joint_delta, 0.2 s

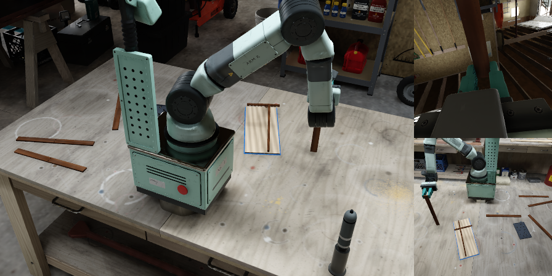R joints 76 43 15 126 101 77 9, 387 -318 316, 98 21 -1, -21 98 -1, 23. Camera -927 -554 1003, 72 37 -58, 45 -89 -1

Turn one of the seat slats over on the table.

R560612497484432638420477
